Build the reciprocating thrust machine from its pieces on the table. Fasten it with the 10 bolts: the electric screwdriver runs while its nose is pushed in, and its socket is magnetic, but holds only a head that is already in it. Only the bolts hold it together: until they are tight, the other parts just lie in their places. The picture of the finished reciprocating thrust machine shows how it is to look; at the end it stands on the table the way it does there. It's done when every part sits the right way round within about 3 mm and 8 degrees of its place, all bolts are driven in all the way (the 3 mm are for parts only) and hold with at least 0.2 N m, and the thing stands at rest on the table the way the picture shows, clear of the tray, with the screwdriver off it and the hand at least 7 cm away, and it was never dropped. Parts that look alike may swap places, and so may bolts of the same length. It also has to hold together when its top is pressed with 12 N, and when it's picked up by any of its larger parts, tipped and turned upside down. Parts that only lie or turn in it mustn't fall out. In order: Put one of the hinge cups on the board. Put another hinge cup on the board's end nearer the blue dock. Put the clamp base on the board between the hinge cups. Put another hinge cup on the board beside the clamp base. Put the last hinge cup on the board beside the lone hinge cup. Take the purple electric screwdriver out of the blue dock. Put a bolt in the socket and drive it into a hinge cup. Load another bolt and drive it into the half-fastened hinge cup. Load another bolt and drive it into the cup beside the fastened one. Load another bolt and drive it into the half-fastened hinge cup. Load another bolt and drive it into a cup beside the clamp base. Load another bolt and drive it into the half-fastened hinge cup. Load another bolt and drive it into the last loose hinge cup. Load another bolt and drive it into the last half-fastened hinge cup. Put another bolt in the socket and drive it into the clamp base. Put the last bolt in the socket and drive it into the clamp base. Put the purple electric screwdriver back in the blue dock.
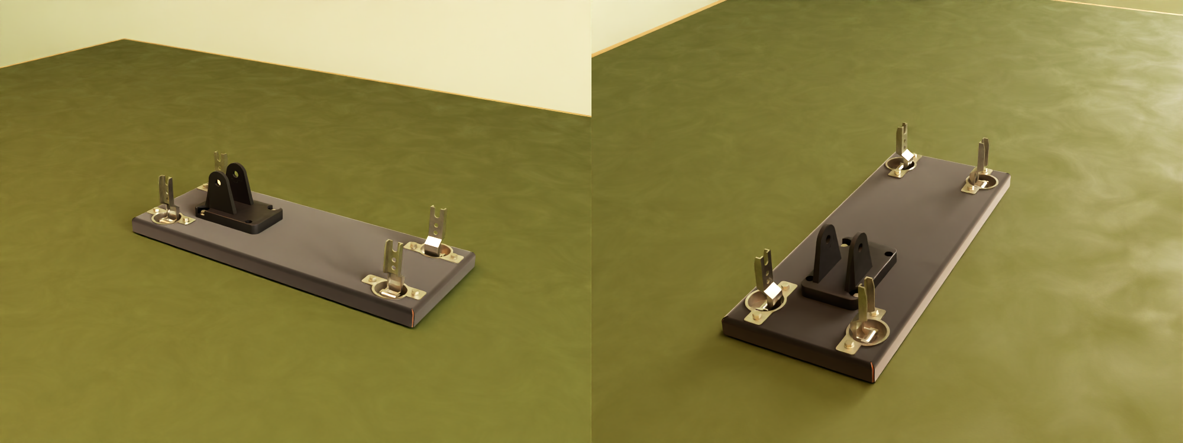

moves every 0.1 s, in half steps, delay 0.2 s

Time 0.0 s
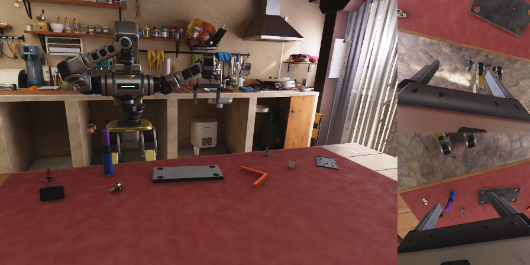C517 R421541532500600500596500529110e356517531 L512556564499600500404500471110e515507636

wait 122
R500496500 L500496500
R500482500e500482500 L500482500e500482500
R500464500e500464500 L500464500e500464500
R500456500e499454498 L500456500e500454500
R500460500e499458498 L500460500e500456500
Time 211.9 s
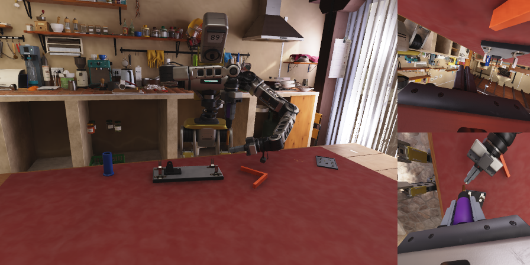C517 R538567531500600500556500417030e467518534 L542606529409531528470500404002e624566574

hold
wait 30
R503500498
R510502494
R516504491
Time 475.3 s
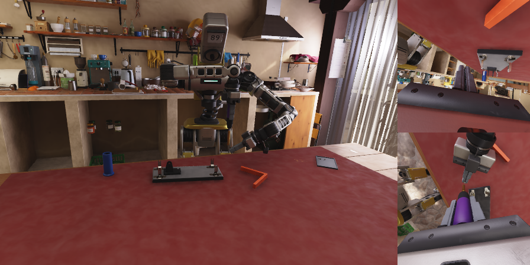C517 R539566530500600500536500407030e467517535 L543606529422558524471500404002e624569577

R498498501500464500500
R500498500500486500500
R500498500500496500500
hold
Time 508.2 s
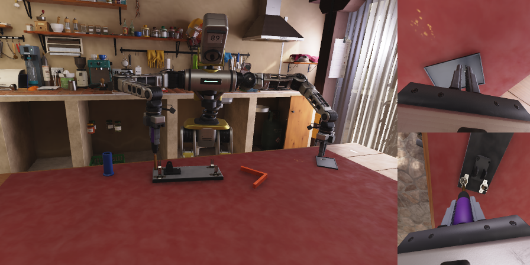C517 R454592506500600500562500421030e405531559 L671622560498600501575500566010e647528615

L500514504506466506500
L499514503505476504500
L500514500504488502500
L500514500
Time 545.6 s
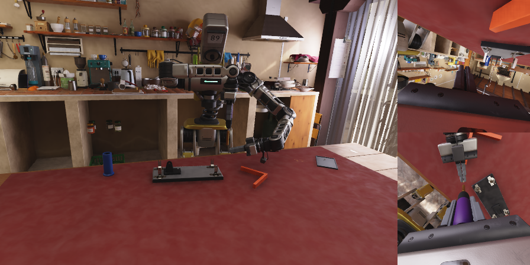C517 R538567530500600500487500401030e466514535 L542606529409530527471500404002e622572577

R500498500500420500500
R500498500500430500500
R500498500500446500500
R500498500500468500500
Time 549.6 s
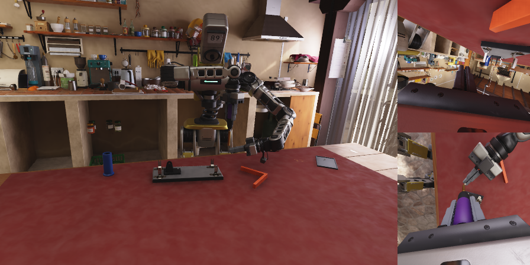C517 R540568530500600500561500421030e468518535 L542606529409530527471500404002e622572577

R503506501 L500498500
R500504500500526500500
R500504500500568500500
R498504501500596500500e499486503 L500498500
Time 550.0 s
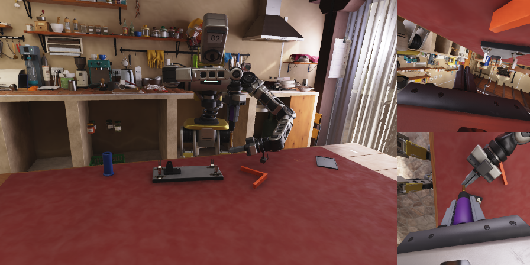C517 R542570529500600500555500416030e470518535 L542606529409531527471500404002e622572577

R498502501498604501500
R498502501500604500500
R500502500500604500500
R500502500500604500500
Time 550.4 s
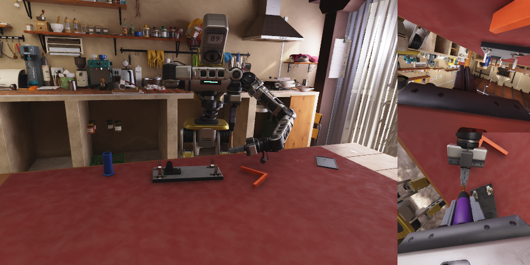C517 R542570529500600500493500400030e470516535 L542607529409531527471500404001e622572577

R500502500500604500500
R500500500500570500500
R500502500500518500500
R500502500500490500500
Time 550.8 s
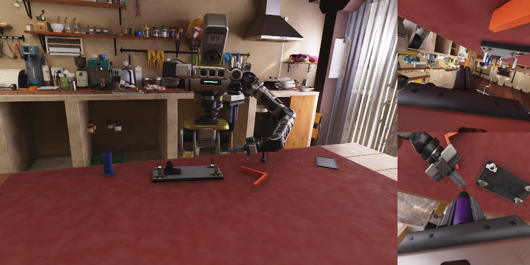C517 R542570529500600500427500432030e470514536 L542606529409531527471500404002e622572577

hold
hold
hold
hold
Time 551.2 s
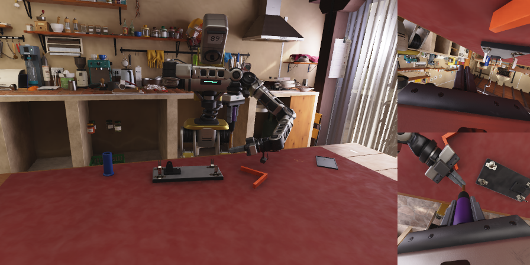C517 R542570529500600500427500431030e470514536 L542606529409531527471500404002e622572577

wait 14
L500500500500500500514
L500500500500500500507
hold
hold
hold
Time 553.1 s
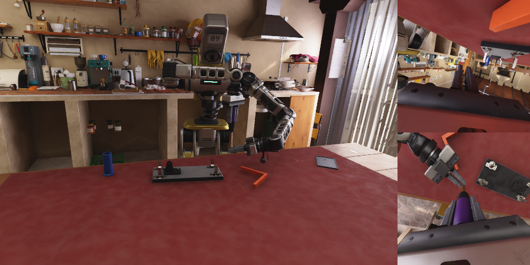C517 R542571529500600500427500431030e470514536 L542606529409531527471500404008e622572577

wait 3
R498492501500498500500 L508500498
R495482499500496500500 L525498492
R480478493500486500500 L549498492492502498500
R452488482500468500500 L572498500476506495500
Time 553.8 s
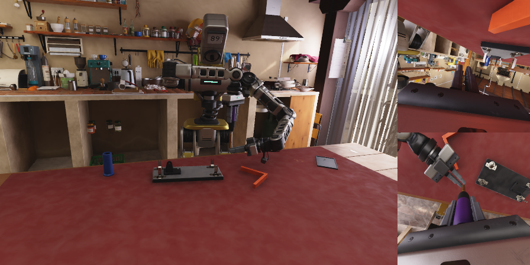C517 R542570529500600500428500430030e470514536 L543606529409531528471500404008e622572577

R428500472500452500500 L589500510463512492500e539464528
R416506468500444500500 L598502521452518489500
R414506467500442500500 L603506526446522487500
R412504468500440500500 L602510528445526486500
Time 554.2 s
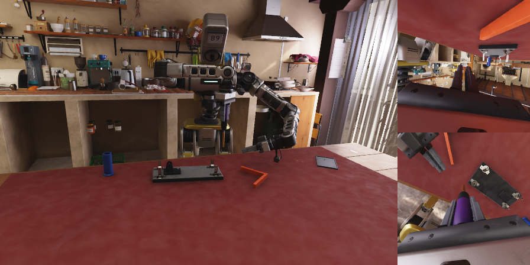C517 R530568525500600500450500414030e461514535 L560606530412540526465481408008e628567581

R413502470501438502500 L600508525445528486500
R414504467501438502500 L603508526447530485500
R414504467500440500500 L605508525450532483500
R411506466500440500500 L604506523453534483500
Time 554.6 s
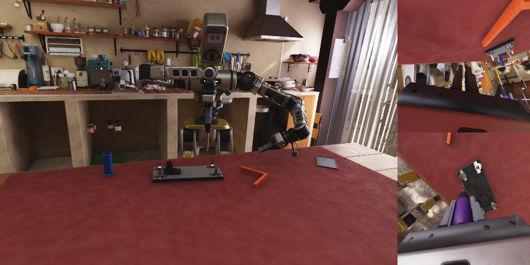C517 R511569518500600500493500400030e443517537 L582608535422559521446452431008e638559591

R410506465500438500500 L602506524453538483500
R413506463500438500500 L604506523454540481500
R424514468498446501500 L604508523456540480500
R440530477498460501500 L605506525460542479500
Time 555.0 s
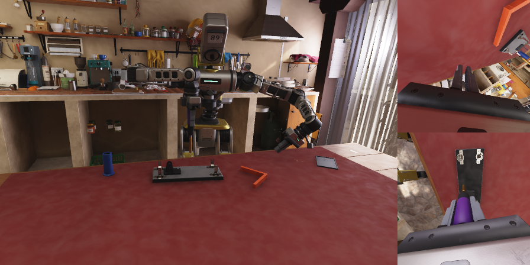C517 R491571510501600500538500408030e428520542 L605609541435575515425441469008e643550601

R462542487501474502500 L607504525462544478500
R484546493501488502500 L609502524464546477500
R496542498500496500500 L610504526467548475500
R500534500 L608504530470550476500
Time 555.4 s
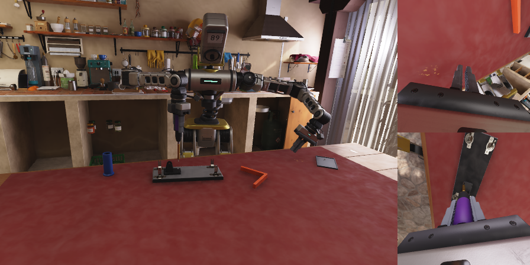C517 R480578506500600500561500421030e420525546 L628610546452587508414451512008e646540608

R501522502 L605504529471550475500
L606504526475550473500
R500500500 L604504523477550472500
L597508520479550473500
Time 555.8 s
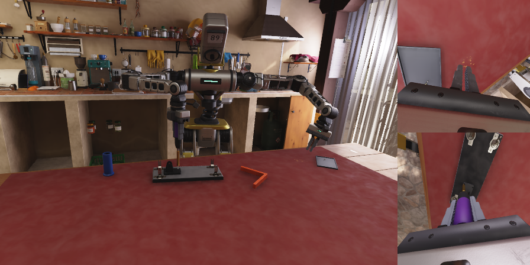C517 R480585506500600500562500421030e420528546 L652611551471596501419474552008e647530613

L581514515486542476500
L554528513493528483500
L530536508495516491500
L514538504497508495500
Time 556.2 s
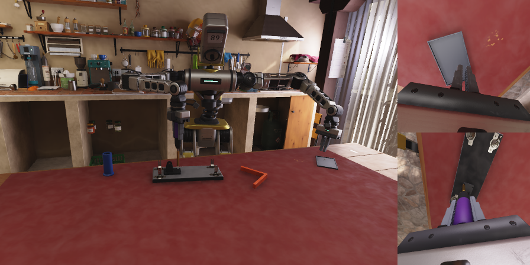C517 R480585506500600500562500421030e420528546 L672615556489599495439497579008e647527615

L504528500
hold
L500502500
hold
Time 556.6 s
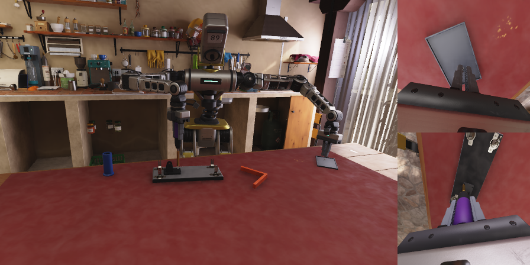C517 R480585506500600500562500421030e420528546 L674621556491599494442500582008e647531614

hold
hold
hold
hold
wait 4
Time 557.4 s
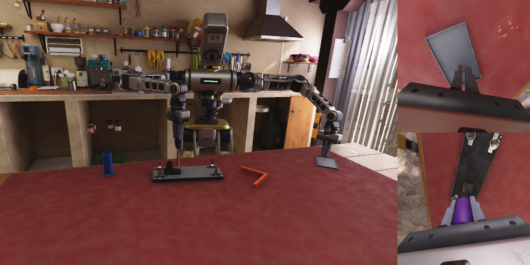C517 R480585506500600500562500421030e420528546 L674621556491599494442500581008e647530614

hold
hold
hold
hold
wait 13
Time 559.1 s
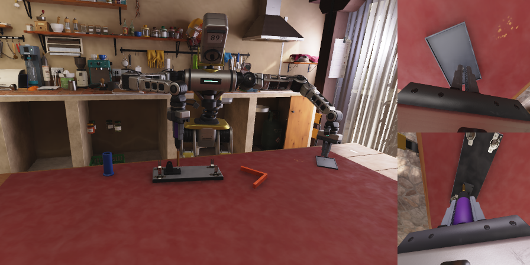C517 R480585506500600500562500421030e420528546 L674621556491599494442500581008e647530614

hold
hold
hold
hold
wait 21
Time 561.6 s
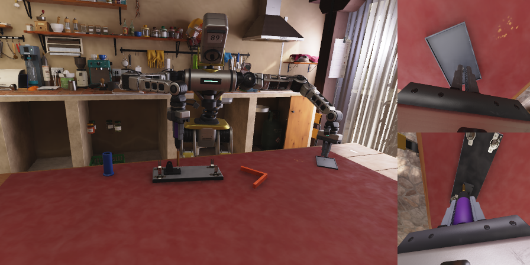C517 R480585506500600500562500421030e420528546 L674621556491599494442500581008e647530614

hold
hold
hold
hold
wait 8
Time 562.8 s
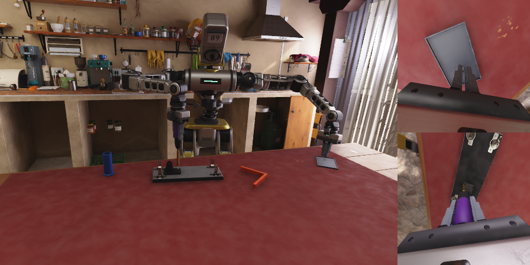C517 R480585506500600500562500421030e420528546 L674621556491599494442500581008e647530614

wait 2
L500502500
R501502502 L500512500500498500500
R501508502 L500524500500496500500
R501508502 L501524502
R503506501 L500518500
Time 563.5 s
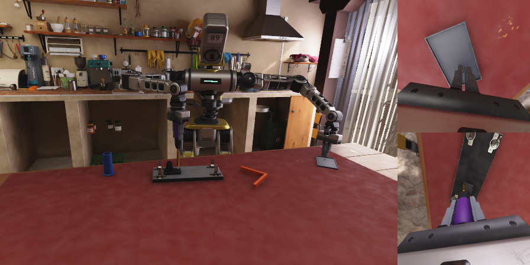C517 R480585506500600500562500421030e420528546 L674622556491599494442500581008e647531614

R503506501 L501514502
R500504500 L501514502
R498504501 L500510500
R498504501 L500504500
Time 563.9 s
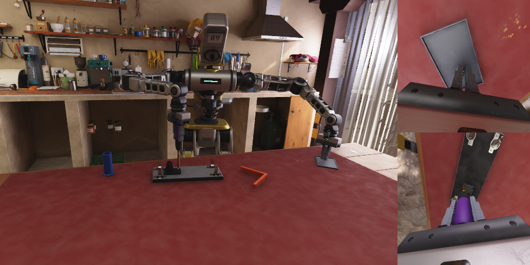C517 R480587506500600500562500421030e420529546 L674626556491599494440500580008e647535613

hold
hold
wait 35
R501502502 L500502500500500500492
R501498502
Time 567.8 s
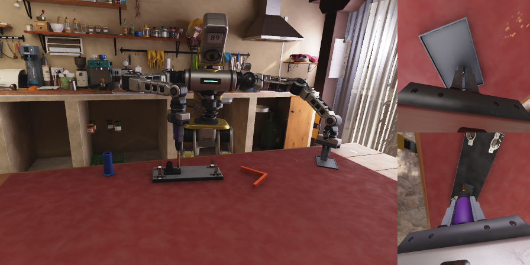C517 R480587506501600500562499421030e420529546 L674627556491599493440500580008e647535612

R501496502
R500496500
R499496498
R499500498
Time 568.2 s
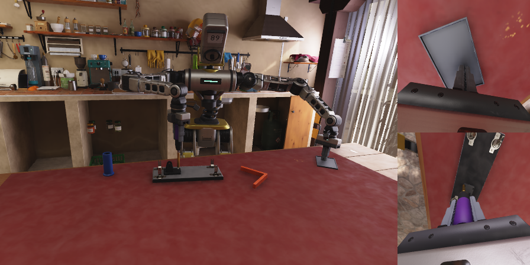C517 R480587506500600500562500421030e420529546 L674627556491599493440500580002e647535613

R500504500
R500506500
R499504503
hold
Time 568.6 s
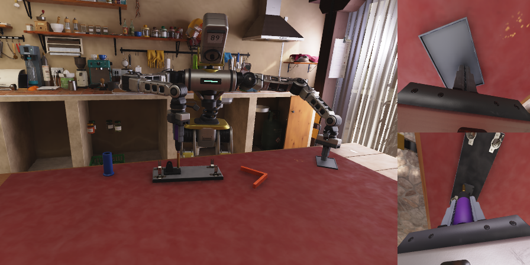C517 R480588506500600500562500421030e420529546 L674627556491599493440500580002e647535613

hold
hold
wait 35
R500502500e502494499
R500504500
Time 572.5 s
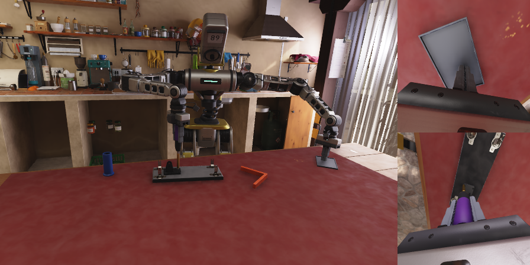C517 R480588506500600499562499421030e420530546 L674627556491599494440500580002e647535613

R501506502
R501506502
R501510502
R500512500
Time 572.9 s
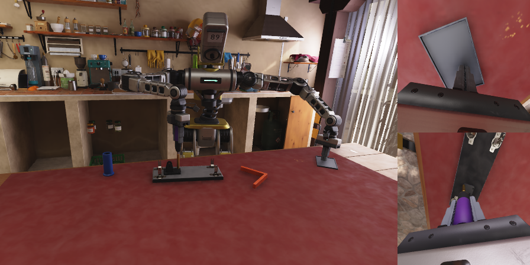C517 R480589506500600499562499421030e420529546 L674627556491599493441500580002e647534612

R500514500
R501514502
R499514503
hold
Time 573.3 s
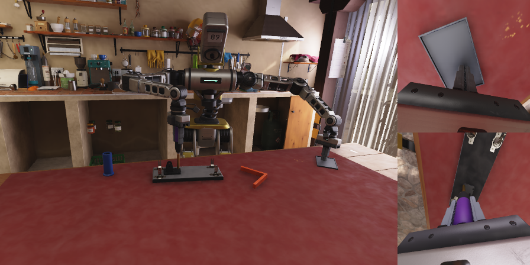C517 R480590506500600500562500421030e420530546 L674627556491599493441500580002e647534612

R498514501
hold
hold
R501514502
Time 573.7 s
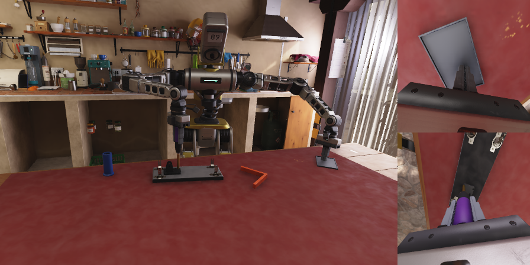C517 R480590506500600499562499421030e420530546 L674627556491599493441500580002e647534612

hold
hold
hold
hold
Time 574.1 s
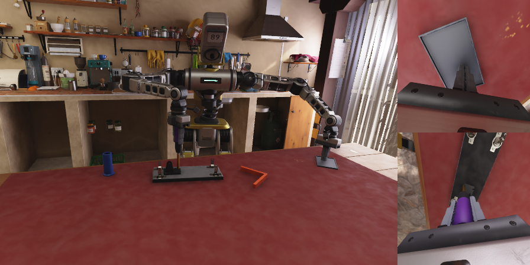C517 R480590506500600499562500421030e420530546 L674627556491599493441500580002e647534612

hold
R498514501
hold
hold
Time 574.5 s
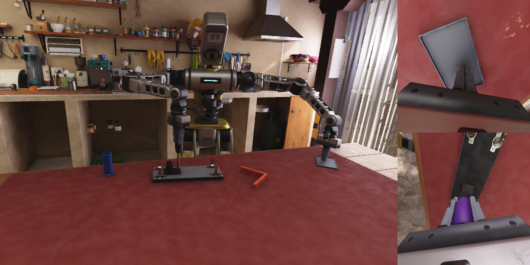C517 R480590506500600499562500421030e420530546 L674627556491599493441500580002e647534612

R501514502
hold
hold
R498514501
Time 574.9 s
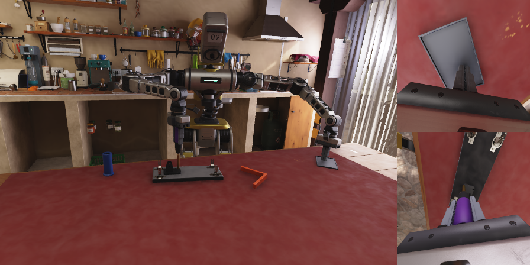C517 R480591506500600499562500421030e420530546 L674627556491599493441500580002e647534612

hold
R498514501
hold
hold
